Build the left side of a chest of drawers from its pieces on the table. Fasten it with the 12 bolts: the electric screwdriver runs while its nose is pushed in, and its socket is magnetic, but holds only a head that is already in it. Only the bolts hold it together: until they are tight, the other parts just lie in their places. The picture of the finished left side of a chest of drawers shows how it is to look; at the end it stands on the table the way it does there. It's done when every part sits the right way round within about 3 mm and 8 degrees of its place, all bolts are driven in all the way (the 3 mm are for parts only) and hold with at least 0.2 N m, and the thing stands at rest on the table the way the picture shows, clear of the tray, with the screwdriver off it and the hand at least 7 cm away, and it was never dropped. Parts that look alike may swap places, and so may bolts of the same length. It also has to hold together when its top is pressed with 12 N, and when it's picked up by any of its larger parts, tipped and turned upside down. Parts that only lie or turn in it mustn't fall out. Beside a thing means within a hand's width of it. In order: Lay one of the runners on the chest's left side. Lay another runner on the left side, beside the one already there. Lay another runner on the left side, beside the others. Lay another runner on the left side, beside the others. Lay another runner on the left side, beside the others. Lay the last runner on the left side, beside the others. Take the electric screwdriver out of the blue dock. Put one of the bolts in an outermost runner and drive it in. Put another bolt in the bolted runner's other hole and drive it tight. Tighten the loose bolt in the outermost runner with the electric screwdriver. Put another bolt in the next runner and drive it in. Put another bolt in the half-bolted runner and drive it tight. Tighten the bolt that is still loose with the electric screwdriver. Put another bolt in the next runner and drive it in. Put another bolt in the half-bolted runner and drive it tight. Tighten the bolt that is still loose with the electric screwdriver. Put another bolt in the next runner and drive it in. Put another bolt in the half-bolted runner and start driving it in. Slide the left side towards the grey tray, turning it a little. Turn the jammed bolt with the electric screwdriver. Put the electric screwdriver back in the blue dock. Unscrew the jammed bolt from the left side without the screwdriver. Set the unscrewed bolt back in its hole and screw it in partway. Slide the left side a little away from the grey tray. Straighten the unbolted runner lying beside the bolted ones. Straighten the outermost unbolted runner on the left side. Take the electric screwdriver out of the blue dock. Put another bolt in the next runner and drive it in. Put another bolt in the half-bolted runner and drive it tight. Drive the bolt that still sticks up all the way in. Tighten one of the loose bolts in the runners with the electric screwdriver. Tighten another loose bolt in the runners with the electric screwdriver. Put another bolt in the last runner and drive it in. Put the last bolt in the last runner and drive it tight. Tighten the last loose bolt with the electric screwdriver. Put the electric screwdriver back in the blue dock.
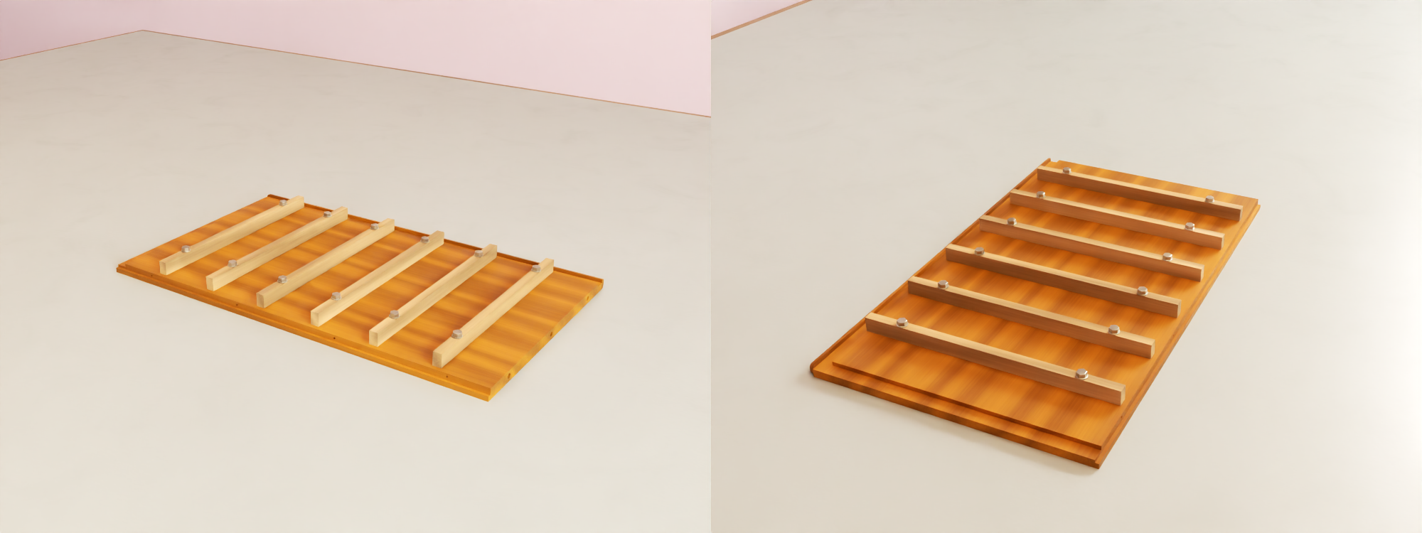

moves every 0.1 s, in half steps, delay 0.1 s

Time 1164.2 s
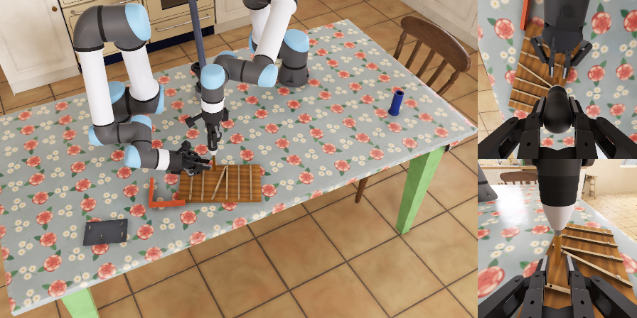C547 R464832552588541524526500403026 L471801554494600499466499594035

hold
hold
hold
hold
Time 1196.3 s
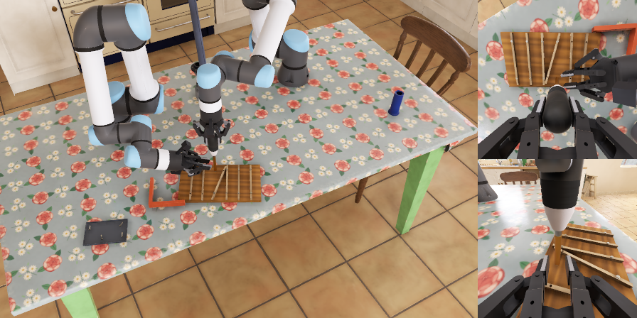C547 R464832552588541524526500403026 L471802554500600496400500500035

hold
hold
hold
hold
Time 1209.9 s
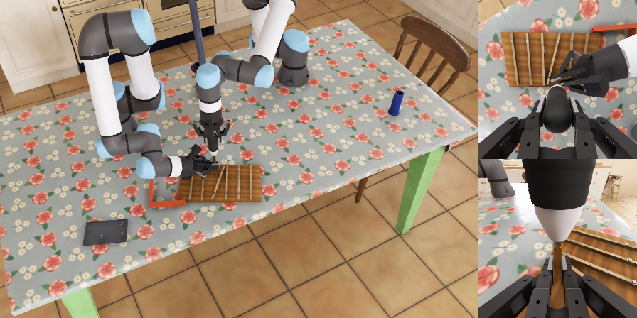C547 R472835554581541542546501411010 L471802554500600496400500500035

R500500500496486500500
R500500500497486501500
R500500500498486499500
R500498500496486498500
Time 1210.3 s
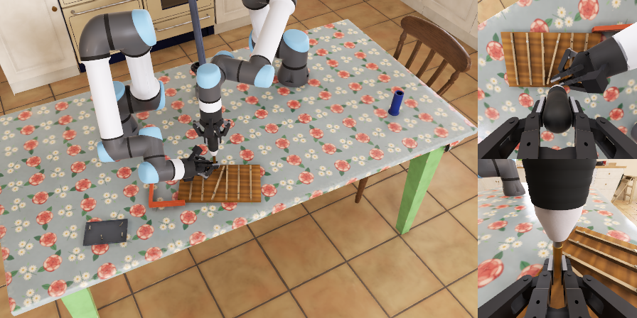C547 R472835554576541550555501416010 L471802554500600496400500500035

R500498500496486498500
R500500500496486498500
R500498500496488498500
hold
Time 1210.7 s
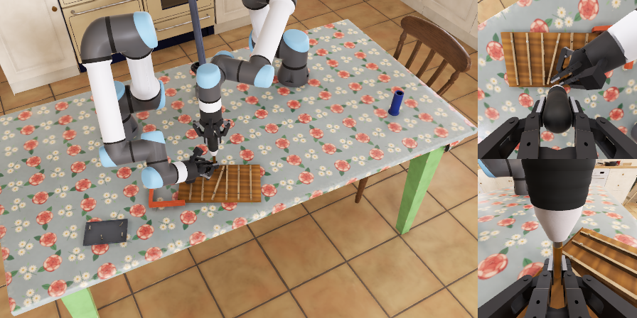C547 R472835554571541558563501422009 L471802554500600496400500500035

hold
hold
hold
hold
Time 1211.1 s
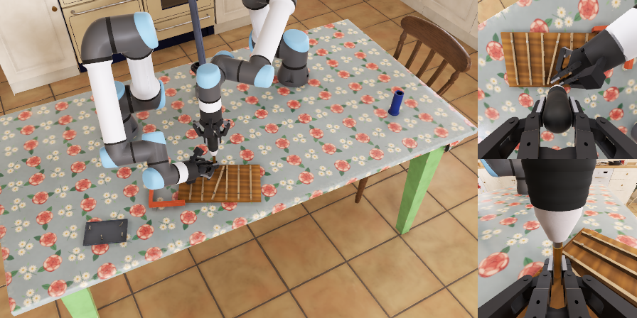C547 R472835554570541559564501423009 L471802554500600496400500500035

hold
R501500498496492498500
R500500500496484498500
R500500500496482498500
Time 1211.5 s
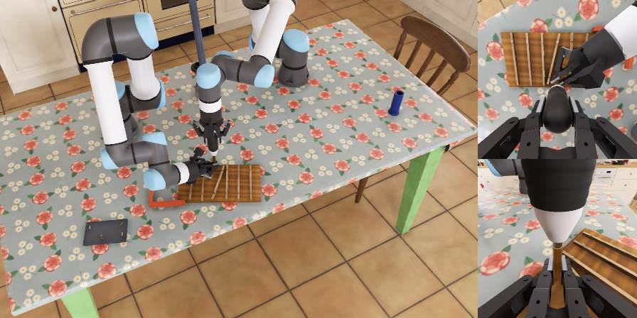C547 R472835554567541562567501426009 L471802554500600496400500500035

R500500500499482497500
R500500500498482499500
R500500500498482499500 L500502500
R500500500499482497500
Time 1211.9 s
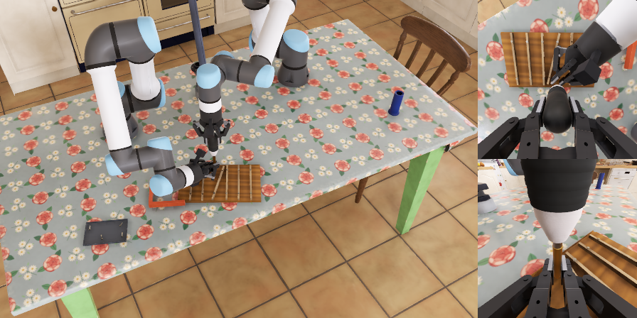C547 R472835554558541570577501436009 L471802554500600496400500500035

R500500500499482497500
R500500500498482499500
R500500500498484499500
R500500500498490499500
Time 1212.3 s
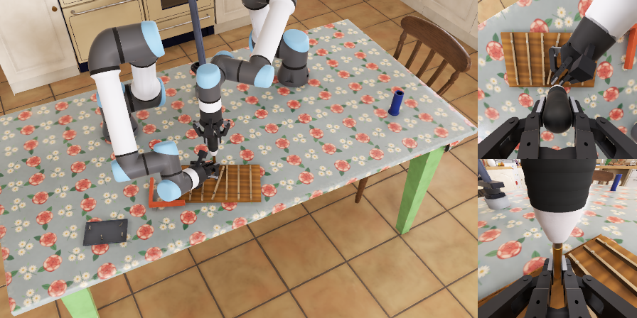C547 R472835554548541578585501447010 L471802554500600496400500500035

hold
hold
hold
hold
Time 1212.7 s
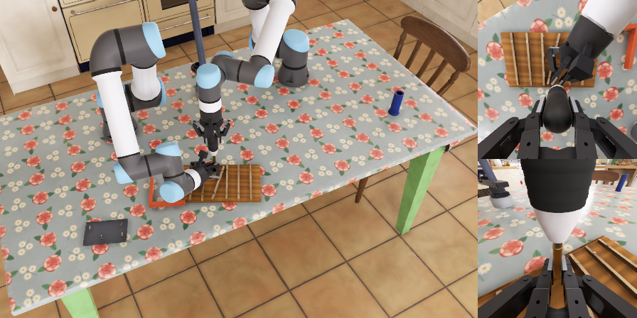C547 R472835554546541579586501450010 L471802554500600496400500500035

hold
hold
hold
hold
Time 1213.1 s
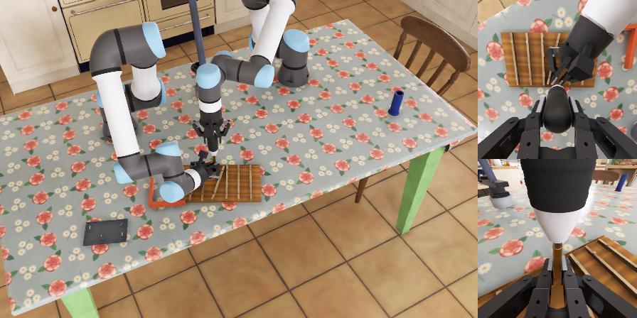C547 R472835554546541579586501450010 L471802554500600496400500500035

hold
hold
hold
hold
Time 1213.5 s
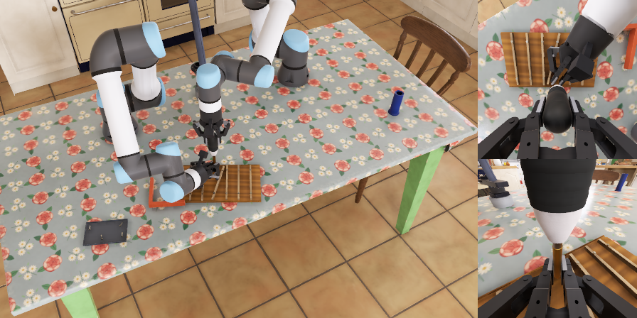C547 R472835554546541579586501450010 L471802554500600496400500500035

hold
hold
hold
hold
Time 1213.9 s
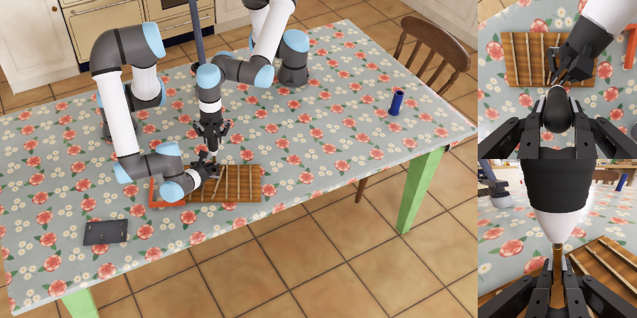C547 R472835554546541579586501450010 L471802554500600496400500500035

hold
hold
hold
hold
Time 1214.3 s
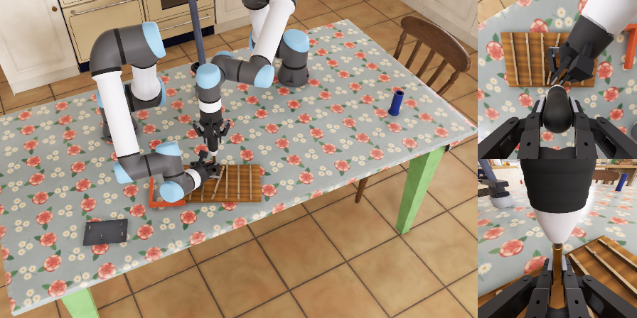C547 R472835554546542579586501450010 L471802554500600496400500500035

hold
hold
hold
hold
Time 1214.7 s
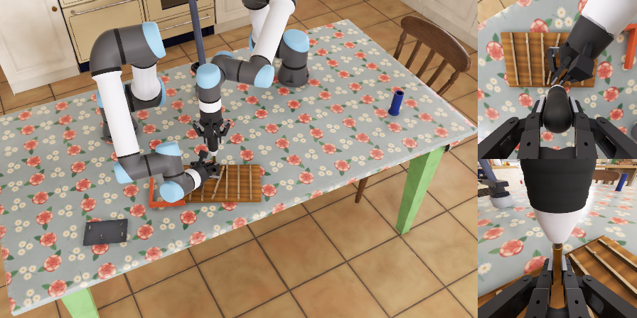C547 R472835554545542579586501450010 L471802554500600496400500500035

hold
hold
hold
hold
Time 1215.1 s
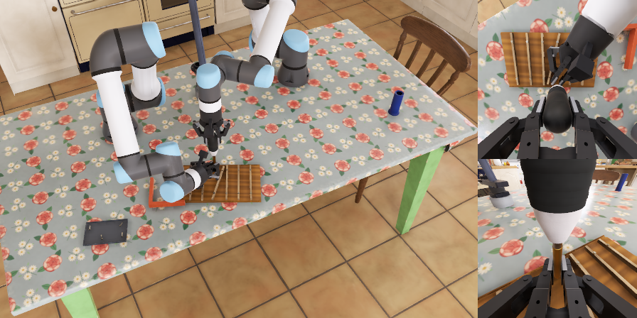C547 R472835554546542579586501450010 L471802554500600496400500500035

hold
hold
hold
hold
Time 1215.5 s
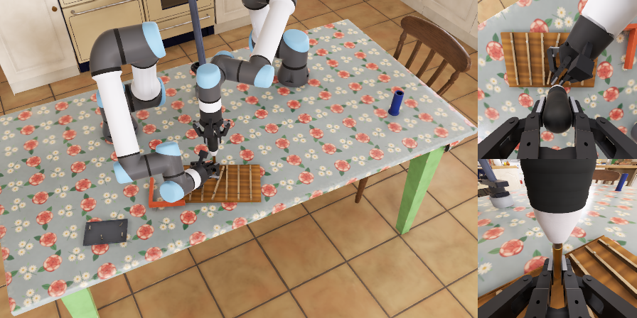C547 R472835554546542579586501450010 L471802554500600496400500500035

hold
hold
hold
hold
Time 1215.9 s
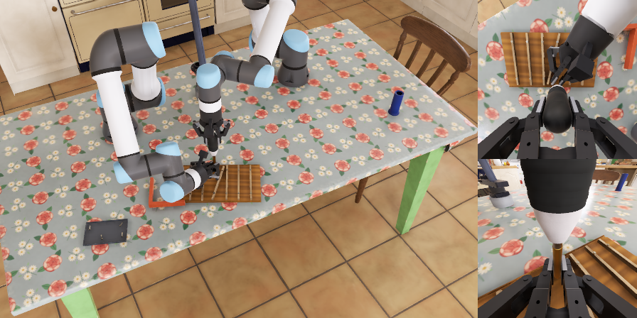C547 R472835554545542579586501450010 L471802554500600496400500500035

hold
hold
hold
hold
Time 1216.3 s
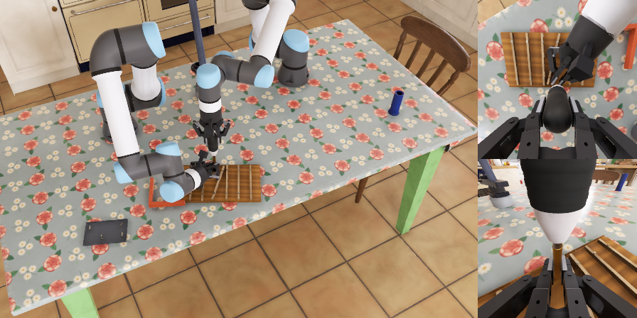C547 R472835554546542579586501450010 L471802554500600496400500500035

hold
hold
hold
hold
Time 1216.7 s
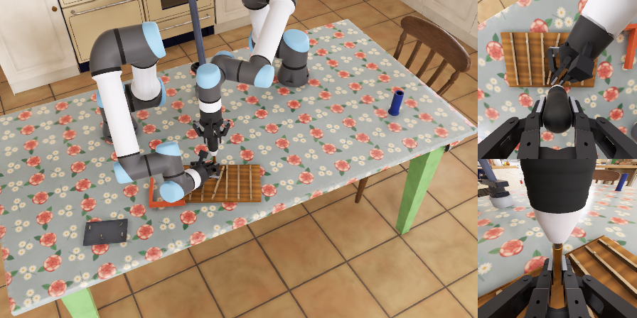C547 R472835554545542579586501450010 L471802554500600496400500500035

hold
hold
hold
hold
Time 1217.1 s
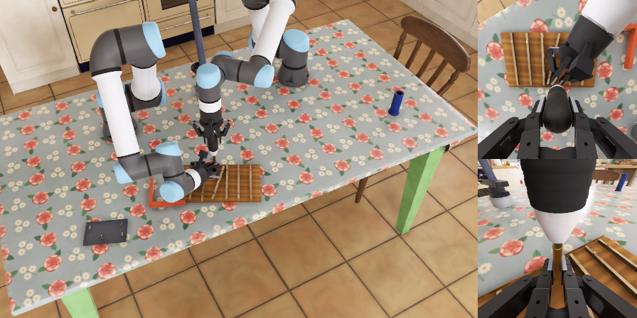C547 R472835554545542579586501450010 L471802554500600496400500500035

hold
hold
hold
hold
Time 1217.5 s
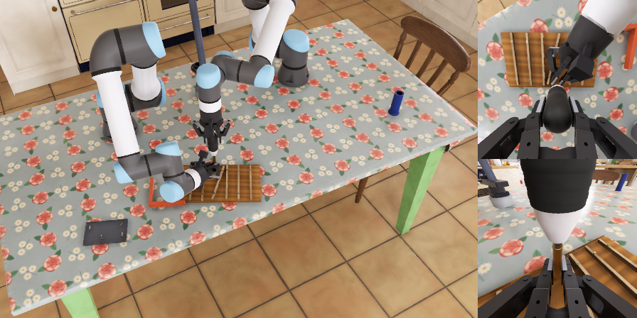C547 R472835554545542579586501450010 L471802554500600496400500500035

hold
hold
hold
hold
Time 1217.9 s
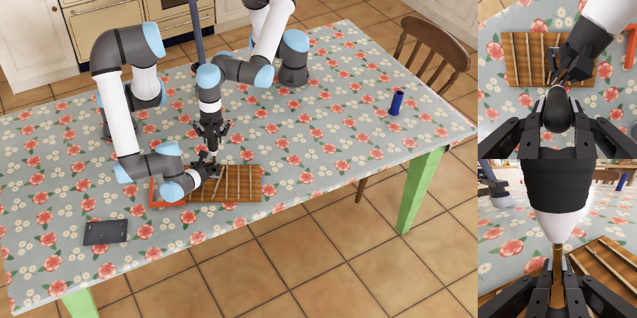C547 R472835554546542579586501450010 L471802554500600496400500500035

hold
R502500501499500497514 L500500500
R502500501499500497509
hold
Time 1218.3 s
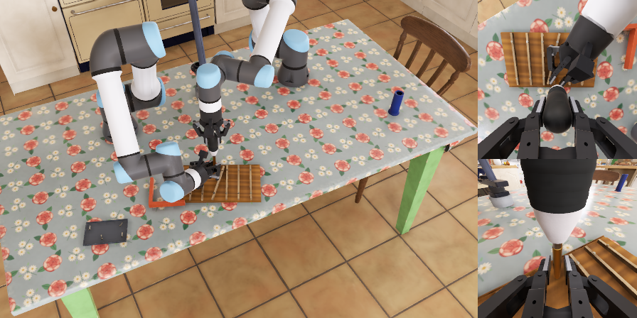C547 R472834554546541579586500450023 L471802554500600496400500500035

hold
hold
hold
R500500500500502500500
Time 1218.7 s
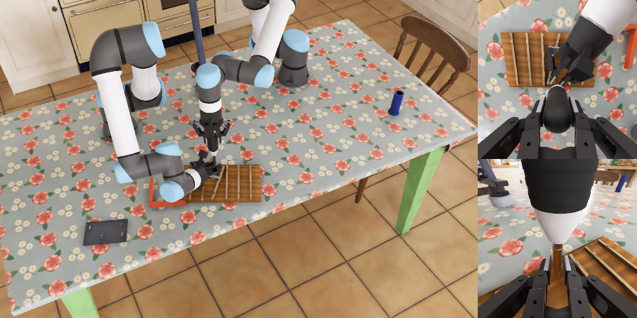C547 R472835554546541579586499450019 L471802554500600496400500500035

R500500500500524500500
R501500498500550500500
R498500499500562500500
R498500499500564500500
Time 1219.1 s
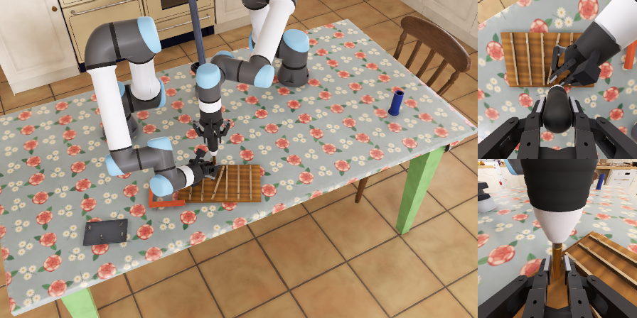C547 R472835554563541566572500431019 L471802554500600496400500500035

R500500500500560500500
R500500500498554499500
R500500500498548499500
R499498502500544500500
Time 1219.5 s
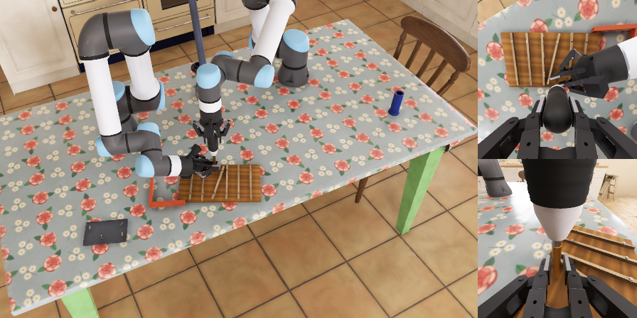C547 R472835554584542535538500408019 L471802554500600496400500500035

R499498502500538500500
R500500500499536497494
R499500502500526496500
R501500503500512496500
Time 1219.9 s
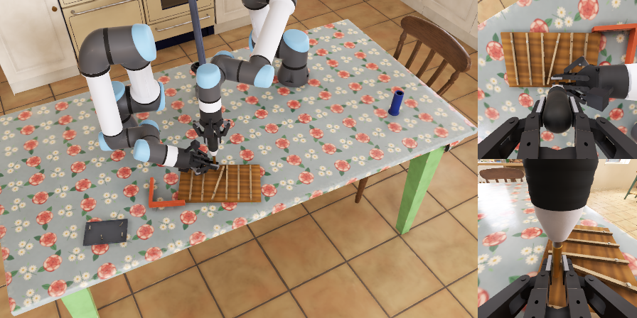C547 R471835554590542510511500401013 L471802554500600496400500500035

hold
R500500500
hold
hold
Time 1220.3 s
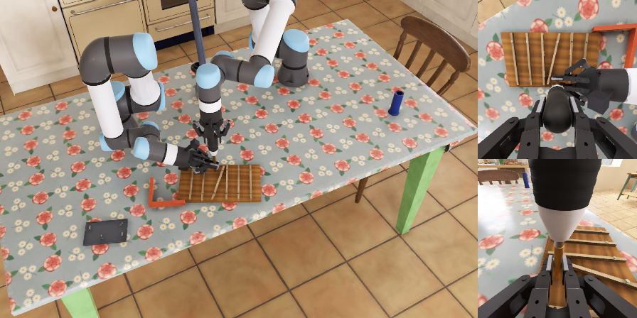C547 R472834554591541508509499400013 L471802554500600496400500500035

hold
hold
R500500500500500500487
hold
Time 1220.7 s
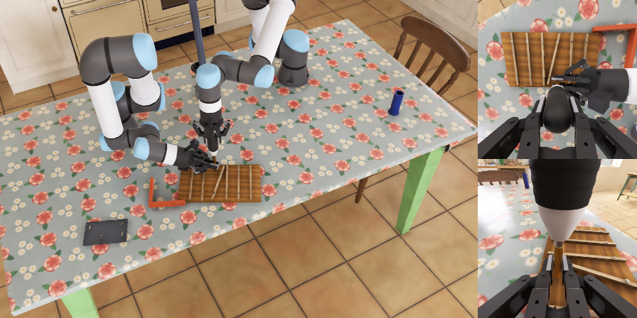C547 R472835554591541508509499400013 L471802554500600496400500500035

hold
hold
L501502498
hold
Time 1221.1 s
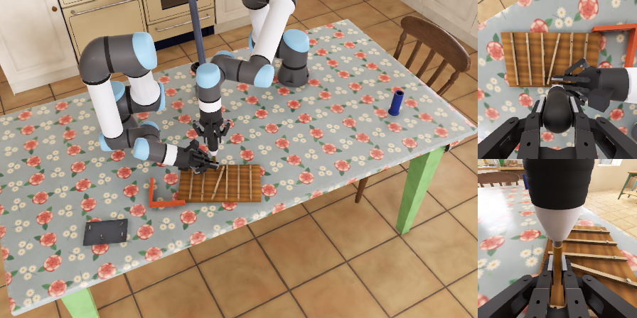C547 R471835554591541508509501400009 L471802554500600495400500500035

hold
hold
hold
hold
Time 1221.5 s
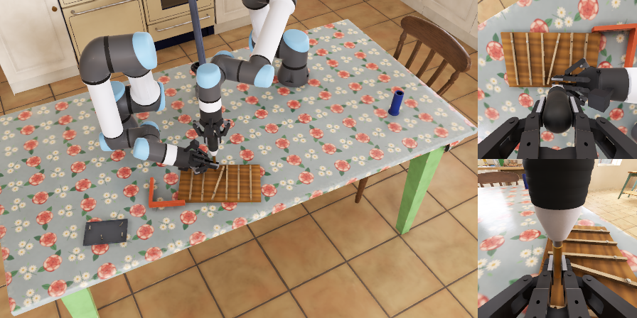C547 R472835554591541508508501400009 L471802554500600495400500500035

hold
hold
hold
R500502500496490500500
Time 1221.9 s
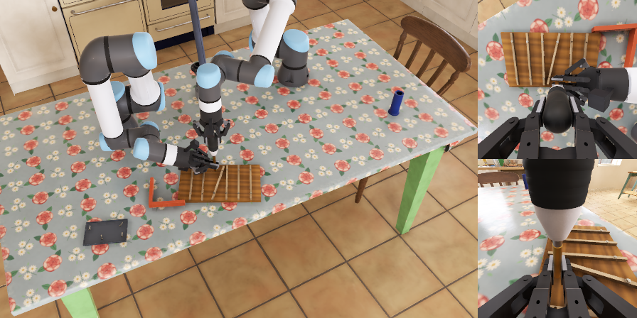C547 R471835554591541508508501400009 L471802554500600495400500500035

R500502500496476500500 L501502498500500500500
R500502500496468500500
R500502500497466503500
R501502498494462504500
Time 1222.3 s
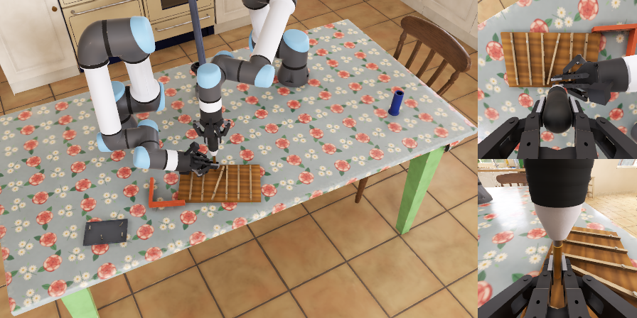C547 R472835554588539525527501404010 L471802554499600495400499500035

R500500500495456502500
R500500500495450502500
R500500500495450502500
R501500498496442500500
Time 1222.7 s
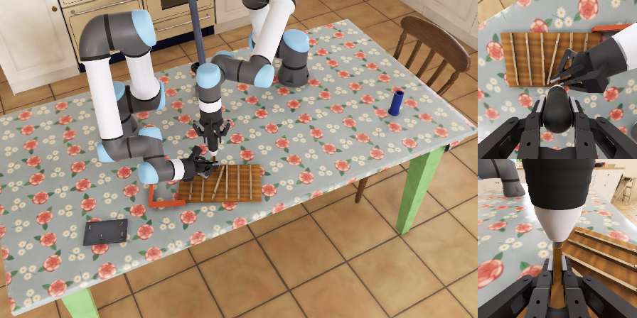C547 R472835554575540553557501418009 L471802554500600495400500500035

R500502500496420498500
R500502500496398498500
R500500500498386499500
R501500498499396497500
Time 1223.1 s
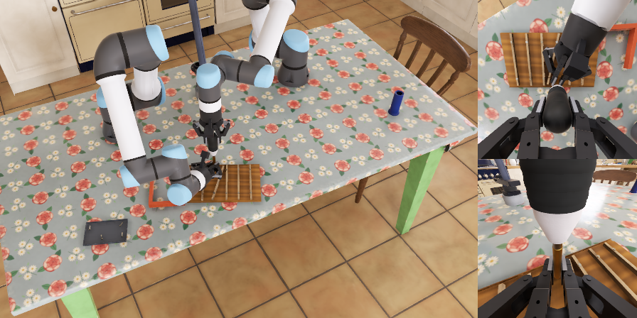C547 R471834554527542587595501470010 L471802554500600496400500500035

R503500499501436498500
hold
R500502500 L499502502
hold
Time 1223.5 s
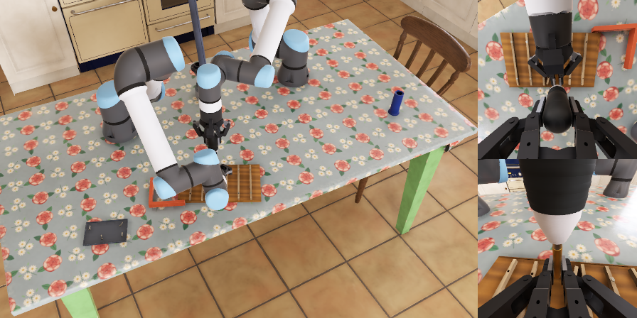C547 R471834554492542591600500509010 L471802554499600496400499500035

R503502499 L500502500
hold
hold
hold
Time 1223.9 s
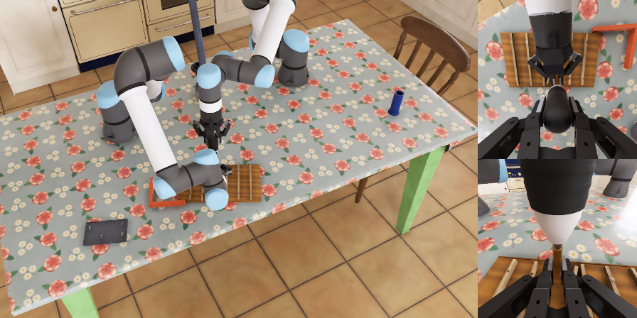C547 R471834554492542591600500508010 L471802554499600496400499500035

hold
hold
hold
hold
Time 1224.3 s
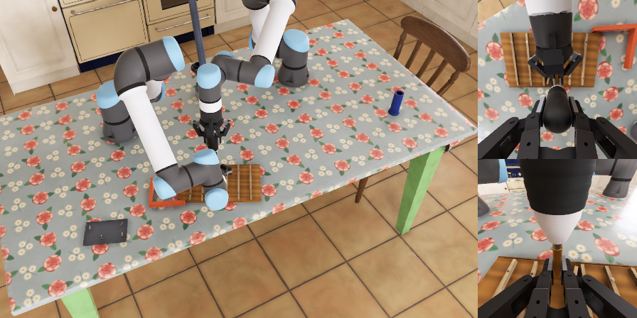C547 R471834554492542591600500508010 L471802554499600496400499500035

hold
hold
hold
hold
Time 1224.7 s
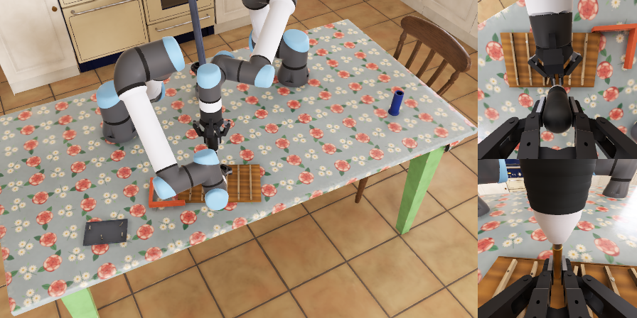C547 R471834554492541591600500508010 L471802554499600496400499500035

hold
hold
hold
hold
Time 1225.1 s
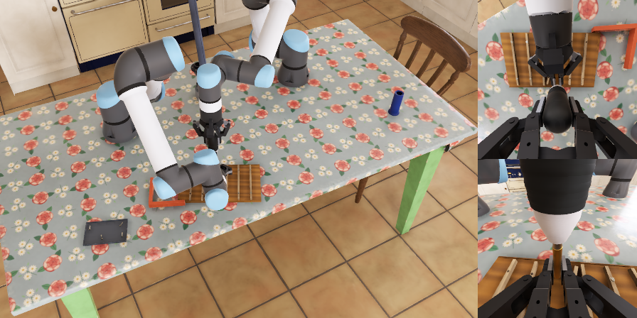C547 R471834554492541591600500508010 L471802554499600496400499500035

hold
hold
hold
hold
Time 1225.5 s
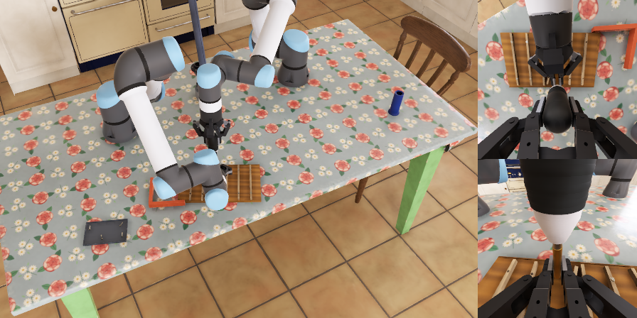C547 R471834554492541591600500508010 L471802554499600496400499500035

hold
hold
hold
hold
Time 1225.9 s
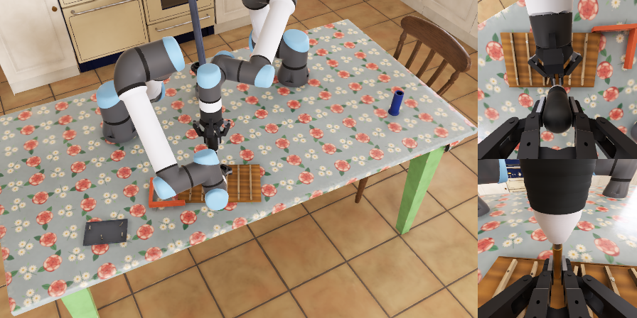C547 R471834554492541591600500508010 L471802554499600496400499500035

hold
hold
hold
hold
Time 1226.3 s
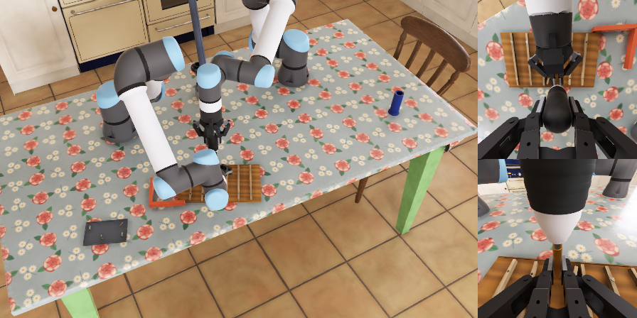C547 R471834554492541591600500508010 L471802554499600496400499500035

hold
hold
hold
hold
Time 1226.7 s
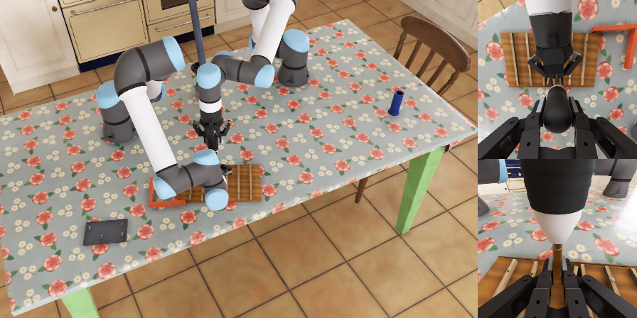C547 R471834554492541591600500508010 L471802554499600496400499500035

hold
hold
hold
hold
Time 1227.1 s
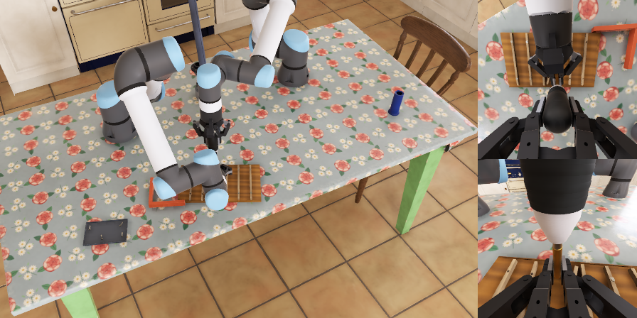C547 R471834554492541591600500508010 L471802554499600496400499500035

hold
hold
hold
hold
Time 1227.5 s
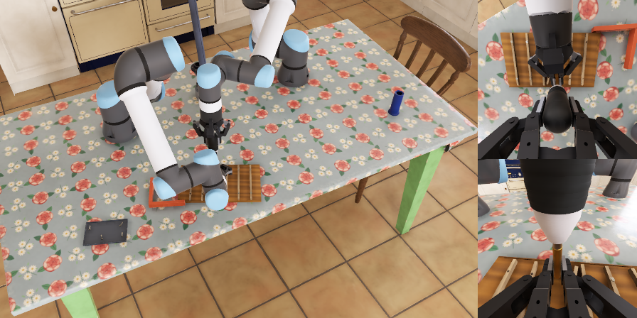C547 R471834554492541591600500508010 L471802554499600496400499500035

hold
hold
hold
hold
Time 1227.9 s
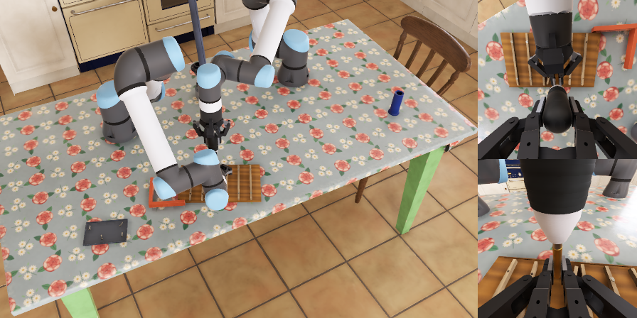C547 R471834554492541591600500508010 L471802554499600496400499500035

hold
hold
hold
hold
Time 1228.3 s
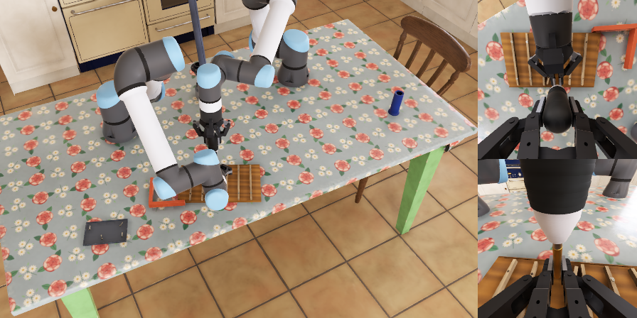C547 R471834554492541591600500508010 L471802554499600496400499500035

hold
hold
hold
hold
